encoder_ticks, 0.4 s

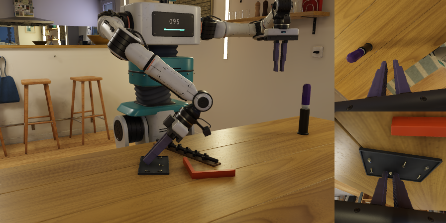R joints 77 16 -121 69 -91 96 -1, 402 -261 20, -34 -57 -74, 86 -51 0, 13. L joints 74 82 -58 116 -84 106 5, 359 400 286, 0 0 -100, -50 -87 0, 15. Torso joints 400. Base. Camera 1261 -707 379, -84 51 -20, 52 86 0
2927,2225,677,2838,1007,3141,2034,13,2895,2981,1394,3372,1089,3254,2099,15,400,0,0,2048

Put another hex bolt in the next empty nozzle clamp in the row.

2929,2227,677,2842,1008,3141,2035,0,2895,2981,1394,3372,1089,3255,2100,15,400,0,0,2048
